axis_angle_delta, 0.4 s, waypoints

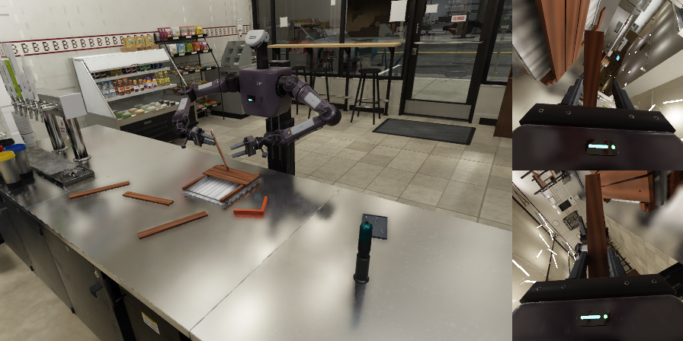R 459 -68 171, -26 95 -19, -36 -27 -89, 36. L 466 84 137, 82 -55 -16, 36 27 89, 54. Base. Camera 1639 1173 751, -71 -57 -42, -60 79 -6

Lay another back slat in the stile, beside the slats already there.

right position: 0.0 0.0 0.0; rotation: 0.92 0.38 0.00 0.5; gripper: 2.7
left position: 3.2 -2.1 -2.0; rotation: -0.04 0.06 -1.00 0.5
base: 0.0 0.0 0.0
